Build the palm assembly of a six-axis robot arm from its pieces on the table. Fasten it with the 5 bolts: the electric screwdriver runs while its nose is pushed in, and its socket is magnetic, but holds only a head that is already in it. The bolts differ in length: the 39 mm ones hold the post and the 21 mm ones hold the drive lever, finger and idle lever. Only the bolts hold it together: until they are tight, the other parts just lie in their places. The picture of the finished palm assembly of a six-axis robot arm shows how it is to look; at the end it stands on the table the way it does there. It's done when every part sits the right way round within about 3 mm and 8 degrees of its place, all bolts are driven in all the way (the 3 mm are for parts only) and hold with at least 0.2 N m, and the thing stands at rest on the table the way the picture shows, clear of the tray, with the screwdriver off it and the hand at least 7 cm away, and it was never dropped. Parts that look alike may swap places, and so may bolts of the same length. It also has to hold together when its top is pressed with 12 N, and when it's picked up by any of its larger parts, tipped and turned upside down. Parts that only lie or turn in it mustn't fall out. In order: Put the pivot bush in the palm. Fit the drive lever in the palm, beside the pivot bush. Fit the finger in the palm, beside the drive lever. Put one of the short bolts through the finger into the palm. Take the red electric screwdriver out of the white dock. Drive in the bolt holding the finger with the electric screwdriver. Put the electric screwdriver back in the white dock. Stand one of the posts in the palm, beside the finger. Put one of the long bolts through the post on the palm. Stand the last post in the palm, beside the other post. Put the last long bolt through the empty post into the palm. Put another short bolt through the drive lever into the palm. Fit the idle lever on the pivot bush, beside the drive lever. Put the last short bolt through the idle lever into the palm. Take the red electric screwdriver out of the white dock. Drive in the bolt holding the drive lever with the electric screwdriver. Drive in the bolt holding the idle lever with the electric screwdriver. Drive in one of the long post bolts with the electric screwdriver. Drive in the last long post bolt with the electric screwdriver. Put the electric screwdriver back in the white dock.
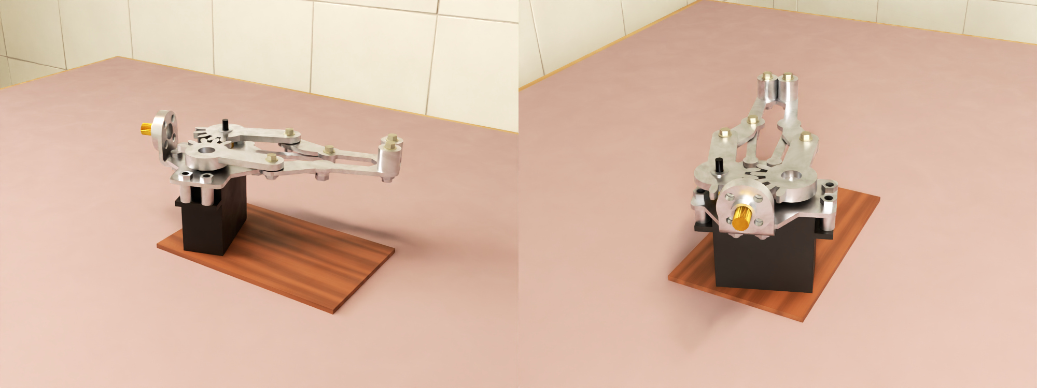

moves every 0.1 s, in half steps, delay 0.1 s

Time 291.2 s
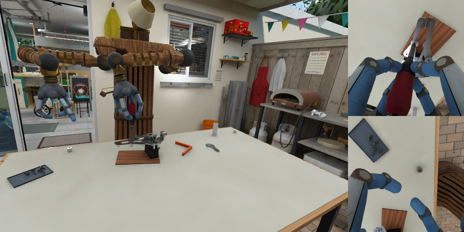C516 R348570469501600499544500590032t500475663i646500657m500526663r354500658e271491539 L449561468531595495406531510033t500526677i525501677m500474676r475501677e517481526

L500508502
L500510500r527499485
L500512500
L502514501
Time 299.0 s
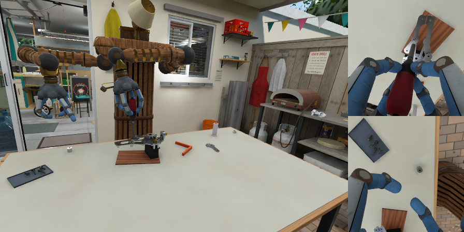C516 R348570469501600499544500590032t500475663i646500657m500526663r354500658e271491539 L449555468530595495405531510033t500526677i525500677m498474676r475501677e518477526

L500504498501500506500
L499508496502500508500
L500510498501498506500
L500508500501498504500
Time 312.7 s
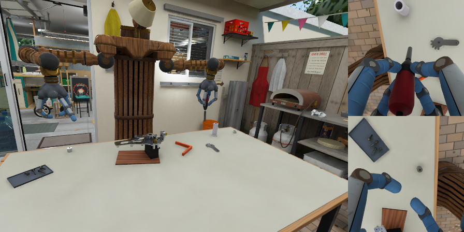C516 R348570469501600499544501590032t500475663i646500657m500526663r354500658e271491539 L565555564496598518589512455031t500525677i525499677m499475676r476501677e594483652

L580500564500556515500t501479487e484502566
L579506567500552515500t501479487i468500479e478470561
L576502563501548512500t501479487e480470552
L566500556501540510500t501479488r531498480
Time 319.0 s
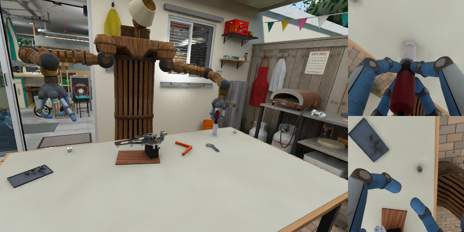C516 R348570469501600499544501590032t500475663i646500657m500526663r354500658e271492539 L596591590495599514540515410032t500526677i526499677m498475676r475502677e583504682

Lt500501499i501500499m500499499r499500499
Lt500502499i502500499m500498499r499500499
Lt500508500i507500500m501492500r492499500
Lt500511501i513501501m501487502r488499501
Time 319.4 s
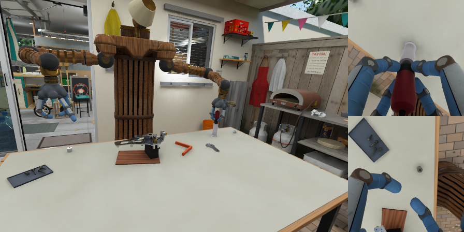C516 R348570469501600499544500590032t500475663i646500657m500526663r354500658e271492539 L596591589495599514540515410037t500528677i528499677m498472676r473502677e583504682

Lt500510501i511501501m501490502r489499501
Lt500505501i506501501m501494502r493499501
Lt500502501i502500501
hold
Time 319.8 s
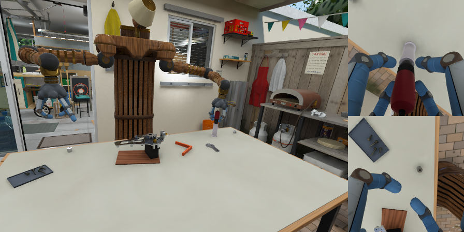C516 R348570469501600499544500590032t500475663i646500657m500526663r354500658e271492539 L596591589495599514540515409060t500540678i540500678m499461678r461501678e583504682

hold
Lr499500501
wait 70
L499488502
L499472502
L500454502
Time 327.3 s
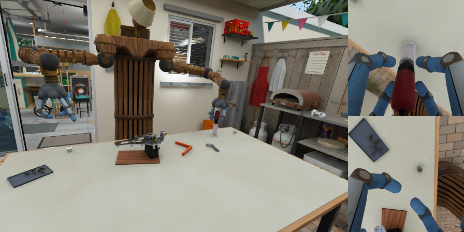C516 R348570469501600499544500590032t500475663i646500657m500526663r354500658e271492539 L596590590495599514540515409061t500540679i541500679m500460679r459500679e583503682

L500440502
L499430502
L499426502e504456499
Re501502498 L500428502
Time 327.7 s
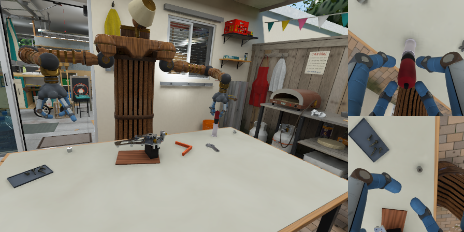C516 R348570469501600499544500590032t500475663i646500657m500526663r354500658e271492539 L596578590495599514540515409061t500540679i541500679m500460679r459500679e583497683

L499432502
L500444502
L499466502
L500480502
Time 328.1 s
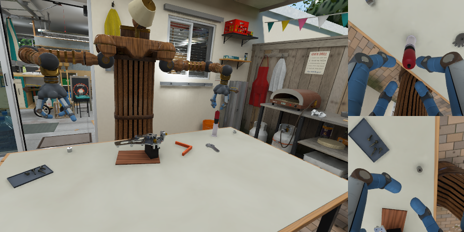C516 R348570469501600499544500590032t500475663i646500657m500526663r354500658e271492539 L596564590495599514540515409061t500540679i541500679m500460679r459500679e583488684

hold
hold
hold
hold
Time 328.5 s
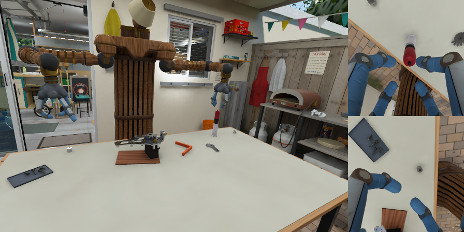C516 R348570469501600499544500590032t500475663i646500657m500526663r354500658e271492539 L596561590495599514540515410061t500540679i541500679m500460679r459500679e583487683

B500501501
B501507504
B502515510
B502524516
B502533522
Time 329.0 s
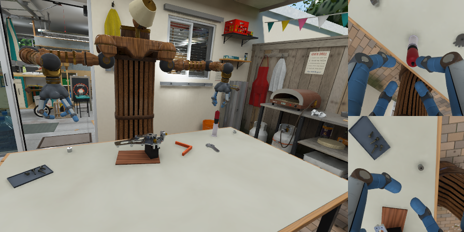C516 R352570468501600499543500590032t500475663i646500657m500526663r354500658e276492538 L599560593495599514541515410061t500540679i541500679m500460679r459500679e586487686

B503541527
B504547532
B504552536
B504557539
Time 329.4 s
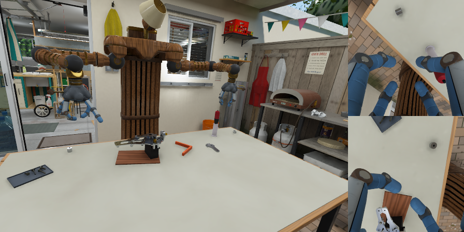C516 R384570468501600499535500594032t500475663i646500657m500526663r354500658e300492531 L619561612494599514548515414061t500540679i541500679m500460679r459500679e597487704

B504561541
B504564543
B504565544
B504564544
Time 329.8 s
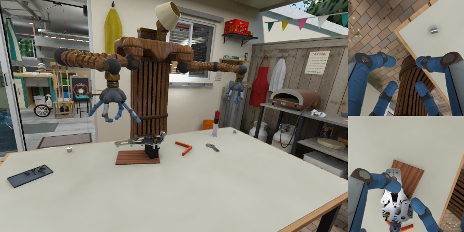C516 R430570472501600500523500597032t500475663i646500657m500526663r354500658e340492524 L645561645492599513559515421061t500540679i541500679m500460679r459500679e612487734

B503563543
B503560541
B504556539
B504551536
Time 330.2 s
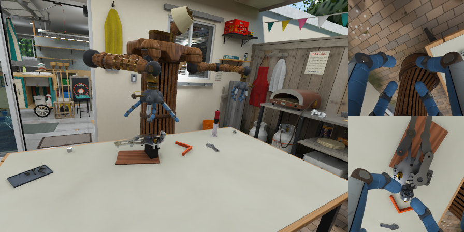C516 R478569484501600499510500599032t500475663i646500657m500526663r354500658e381492523 L669561683490599511569515429061t500540679i541500679m500460679r459500679e624487766

B503546531
B503538526
B503530521
B502522515
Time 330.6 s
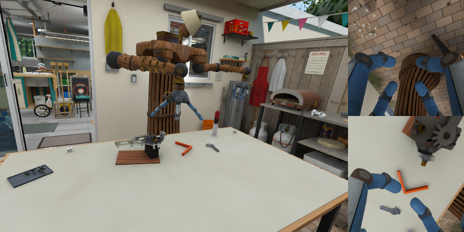C516 R512569496501600499500501600032t500475663i646500657m500526663r354500658e412492525 L682562713489599510575515436061t500540679i541500679m500460679r459500679e629487791

B501514509
hold
hold
hold
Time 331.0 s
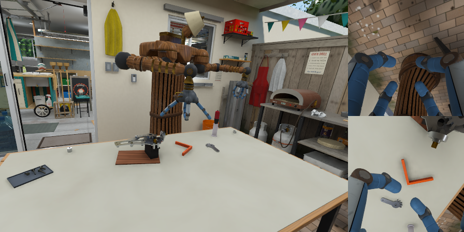C516 R523569500501600499497501600032t500475663i646500657m500526663r354500658e422492526 L686561722489599510577515438061t500540679i541500679m500460679r459500679e631487799

hold
hold
hold
hold
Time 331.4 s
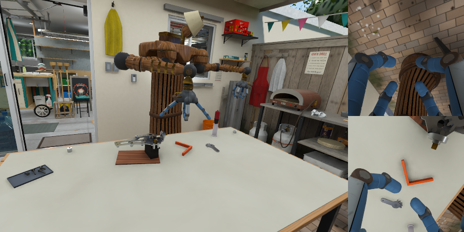C516 R522570500501600500497500600032t500475663i646500657m500526663r354500658e422492526 L686561722489599510577515438061t500540679i541500679m500460679r459500679e631487799

hold
hold
hold
hold
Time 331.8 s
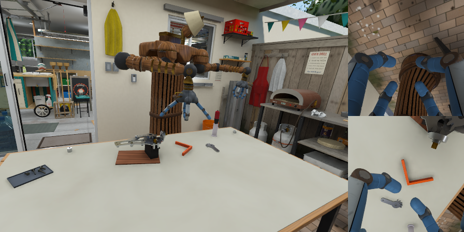C516 R522570500501600500497501600032t500475663i646500657m500526663r354500658e422492526 L686561722489599510577515438061t500540679i541500679m500460679r459500679e631487799

Rt500497502m500502502
Rt500481512m500518512
Rt500452520m500548520
Rt500431514m500570514
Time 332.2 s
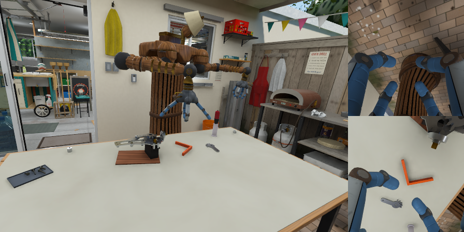C516 R522570500501600500497500600042t500469667i646500657m500531667r354500658e422492526 L686561722489599510577515438061t500540679i541500679m500460679r459500679e631487799

Rt500444503m500564503
Rt500464496
hold
hold
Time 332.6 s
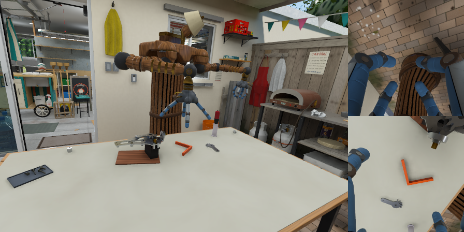C516 R522570500501600500497500600193t500394680i646500657m500607680r354500658e422492526 L686561722489599510577515438061t500540679i541500679m500460679r459500679e631487799

Rt500498499
hold
hold
hold
hold
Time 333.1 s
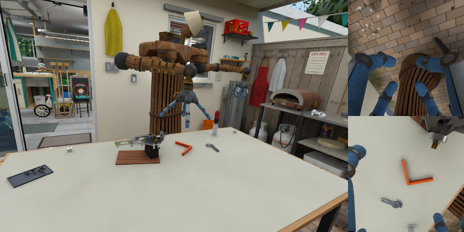C516 R522570500501600500497500600195t500391679i646500657m500609679r354500658e422492526 L686561722489599510577515438061t500540679i541500679m500460679r459500679e631487799

R498496500t500503500m500498500
R500484502t500509500m500493500
R504468507t500513500m500489500
R522464523500494500500t500511500m500490499
R546468542500490500500t500507500m500490499
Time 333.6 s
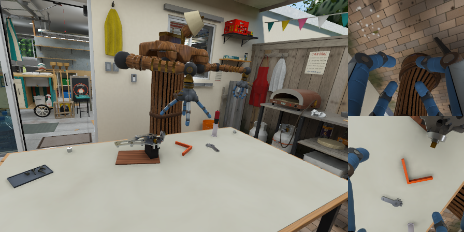C516 R523566500501600500497500600182t500400679i646500657m500602680r354500658e422490526 L686561722489599510577515438061t500540679i541500679m500460679r459500679e631487799

R565482560500486500500t500505500m500489500e552486468
R572494566500482500500t500505500m500488500
R575502570500480500500t500506500m500488500
R575506570502480500500t500507500m500488500e578506464
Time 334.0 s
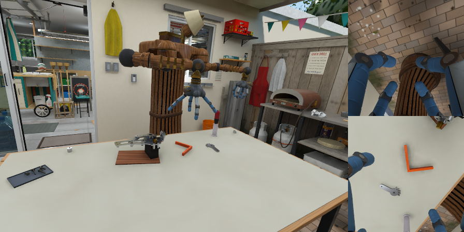C516 R536562512501600499487501599159t500409679i646500657m500588679r354500658e432487520 L686561722489599510577515438061t500540679i541500679m500460679r459500679e631486799

R575504568502478500500t500507500m500488500
R575504568500478500500t500508500m500488500
R575504568500476498500t500508500m500488500e590504473
R574504566501476498500t500508500m500488500
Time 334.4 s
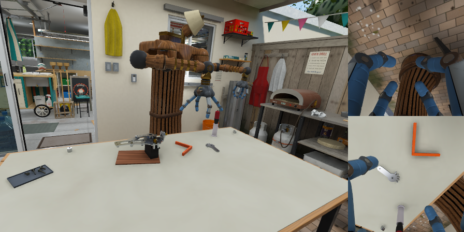C516 R553563527500600499471501596135t500418679i646500657m500573679r354500658e451489512 L686561722489599510577515438061t500540679i541500679m500460679r459500679e631486799

R576502565502476500500t500508500m500488500
R578502565501474498500t500508500m500488500e603504484
R575508568501474498500t500510500m500488500
R571506569500474498500t500512500m500488500
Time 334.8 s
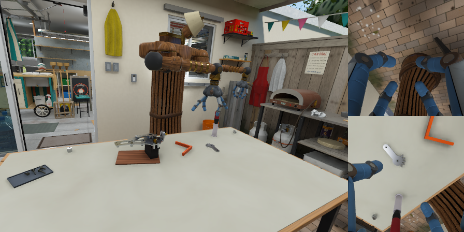C516 R568564540500600500455500589114t500427679i646500657m500560679r354500658e473489508 L686561722489599510577515438061t500540679i541500679m500460679r459500679e631487799

R573506568500472498500t500512500m500488500e605506500
R575504568501472498500t500512500m500488500
R575504568502472500500t500512500m500488500
R575504568500472498500t500513500m500487500e608504518
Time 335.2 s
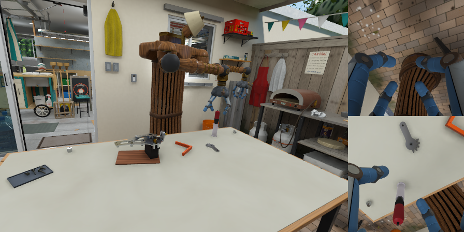C516 R588566557501600500435500576081t500443679i646500657m500544679r354500658e496491508 L686561722489599510577515438061t500540679i541500679m500460679r459500679e631487799

R575504568500472498500t500513500m500488500
R574504566501472498500t500513500m500494500
R574504566501474498500t500513500m500496500e597506533
R574502566500474498500t500504499m500497499
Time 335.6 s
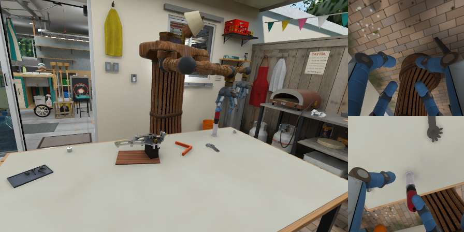C516 R605567573500600501420500560051t500460679i646500657m500531679r354500658e520492513 L686561722489599510577515438061t500540679i541500679m500460679r459500679e631487799

R572502566500472498500t500504497i499500501m500490496r502500502
R573502568501472498500t500508496i497500503m500484493r508500506e590506547
R575502568501474496500t500513494i494500505m500481490
R575502568499474496500t500510496i492500506m500487493r508500506
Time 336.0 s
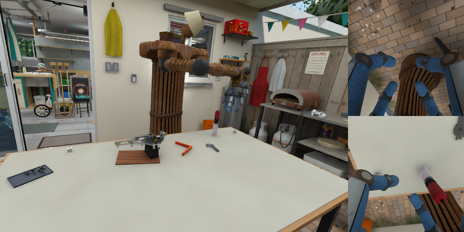C516 R620568586500600501410499544038t500467677i645500658m500524677r355500658e541492523 L686561722489599510577515438061t500540679i541500679m500460679r459500679e631487799

R572508566500476498500i492500506r508500506e582506562
R570518563501476498500t500500501i492500506m500500501r508500505 Le505502497
R564536558501476496500t500498501i492500505m500503502r508500505e567522559
R554558552500478498500t500493506i508500494m500519509r486500490 Le503508497
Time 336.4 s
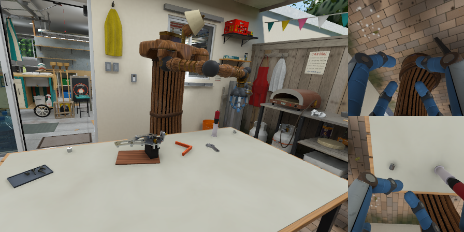C516 R639570603500600501403500523011t500478673i635500665m500509669r368500668e559494537 L686561722489599510577515438061t500540679i541500679m500460679r459500679e631486799

R542572537500480498500t500495505i510500493
R524588523501480496500t500497503m500514506
R509602510501480496500i506500495e510558522
R500600502499482496500t500499500
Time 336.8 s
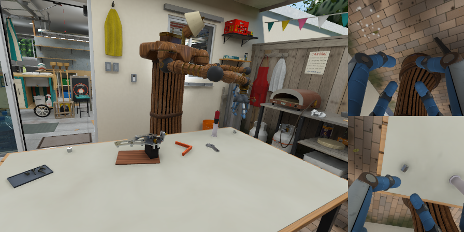C516 R649587612499600501400499507034t500472678i642500661m500527678r355500659e569503547 L686561722489599510577515438061t500540679i541500679m500460679r459500679e631487799

R498594499500484498500
R496586499501488498500e501548512
R496564499501494498500
R495542497500498498500
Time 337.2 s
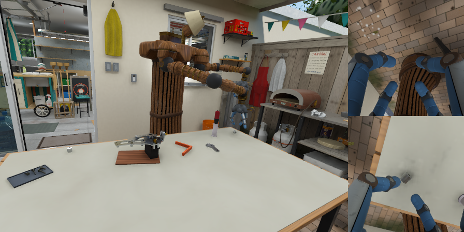C516 R650608612500600501400500494037t500471678i646500657m500528678r354500658e569514551 L686561722489599510577515438061t500540679i541500679m500460679r459500679e631486799

R498520499
hold
hold
hold
hold
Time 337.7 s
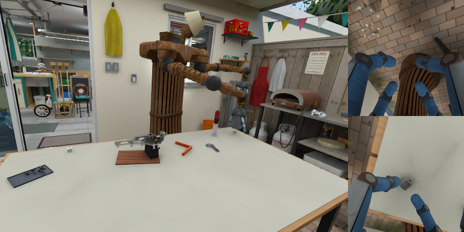C516 R650614612500600501400500493037t500471678i646500657m500528678r354500658e569517551 L686561722489599510577515438061t500540679i541500679m500460679r459500679e631486799

hold
hold
hold
R496500501
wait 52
R496502499
R494516500
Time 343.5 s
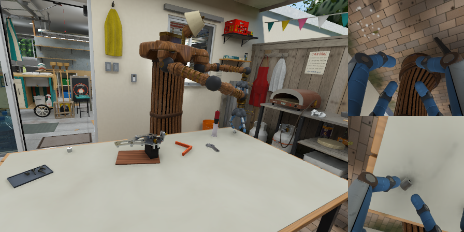C516 R650614612500600501400500493037t500471678i646500657m500528678r354500658e569517551 L686561722489599510577515438061t500540679i541500679m500460679r459500679e631486799

R490526501
R488528501
R492526500
R494522500
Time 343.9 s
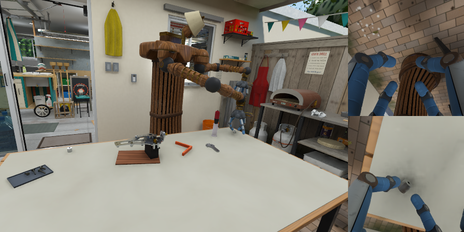C516 R648619612500600501400500493037t500471678i646500657m500528678r354500658e568520552 L686561722489599510577515438061t500540679i541500679m500460679r459500679e631486799

R496518501e503508505
R498516500
R498510500
R496506501
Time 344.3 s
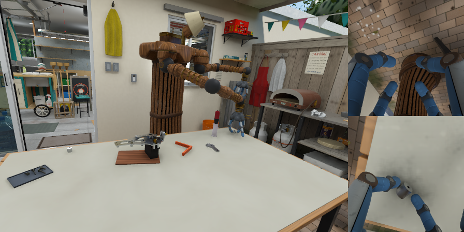C516 R648624612500600501400500493037t500471678i646500657m500528678r354500658e568523552 L686561722489599510577515438061t500540679i541500679m500460679r459500679e631487799

R496504501
hold
hold
Rt500504500m500496500
hold
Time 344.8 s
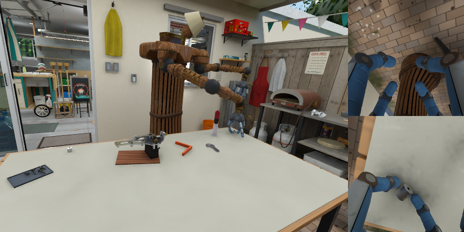C516 R648625612500600501400500493037t500471678i646500657m500528678r354500658e568523552 L686561722489599510577515438061t500540679i541500679m500460679r459500679e631487799

Rt500504500m500496500
Rt500504500m500495500
Rt500504500
Rt500504500m500495500
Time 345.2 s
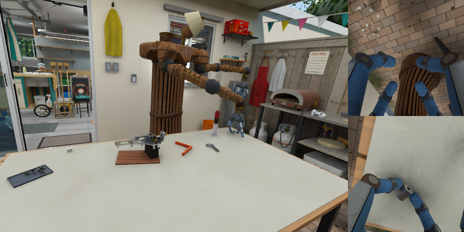C516 R648625612500600501400500493028t500476679i646500657m500524679r354500658e568523552 L686561722489599510577515438061t500540679i541500679m500460679r459500679e631487799

Rt500504500m500495500
Rt500501500m500499500
Rt500503498i498500502m500495497r502500501
Rt500506496i495500505m500490494r505500505
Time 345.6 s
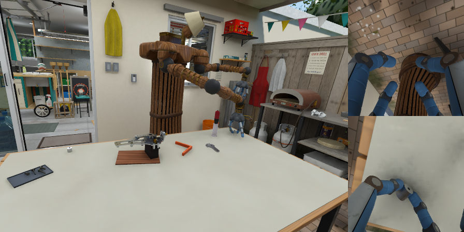C516 R648625612500600501400500493022t500479679i646500657m500521680r354500658e568523552 L686561722489599510577515438061t500540679i541500679m500460679r459500679e631487799

Rt500508495i492500506m500488493r508500506
Rt500507496i492500506r508500506
Rt500507497i492500506r508500506
Ri492500505r508500505
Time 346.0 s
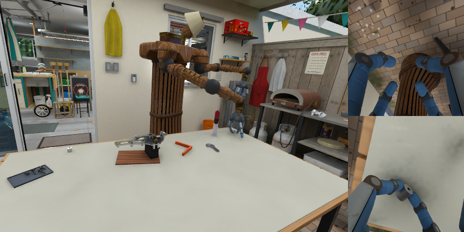C516 R648625612500600501400500493020t500480678i637500664m500519678r363500664e568523552 L686561722489599510577515438061t500540679i541500679m500460679r459500679e631487799

Rt500508496i492500505m500490495r508500505
Ri492500505r508500505
Ri492500505r508500505
Ri492500505r508500505
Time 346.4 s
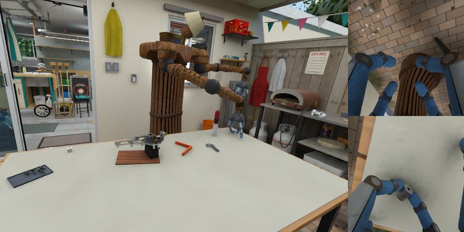C516 R648625612500600501400500493020t500480678i628500670m500519678r372500671e568523552 L686561722489599510577515438061t500540679i541500679m500460679r459500679e631487799

Ri491500504r509500504
Ri492500504r508500504
R498496499i494500503
R498494499
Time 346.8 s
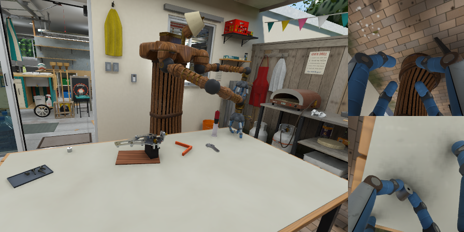C516 R648625612500600501400500493020t500480678i618500676m500519678r383500676e568523552 L686561722489599510577515438061t500540679i541500679m500460679r459500679e631487799

R498488500
R496484501
R496482501
R498482500
